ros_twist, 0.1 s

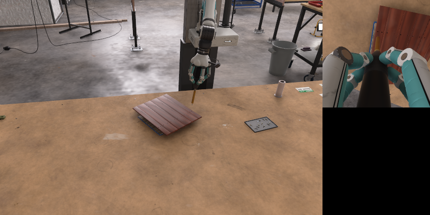R 680 -227 214, 10 -16 -98, -24 -96 13, 26, tips 0 -22 146, 21 -7 147, 13 17 146, -12 17 146, -20 -7 146. Base. Camera 1864 -585 864, -82 11 -56, 14 99 0

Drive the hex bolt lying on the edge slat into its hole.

twist: {linear: {x: 0.041, y: -0.028, z: 0.007}, angular: {x: 0.44, y: -0.01, z: -1.44}}
gripper: {position: 0.012}
thumb: {thumb_x: 0.000, thumb_y: 0.000, thumb_z: 0.000}
index: {index_x: 0.000, index_y: 0.000, index_z: 0.000}
middle: {middle_x: 0.000, middle_y: 0.000, middle_z: 0.000}
ring: {ring_x: 0.000, ring_y: 0.000, ring_z: 0.000}
little: {little_x: 0.000, little_y: 0.000, little_z: 0.000}
cmd_vel: {linear: {x: 0.000, y: 0.000}, angular: {z: 0.00}}
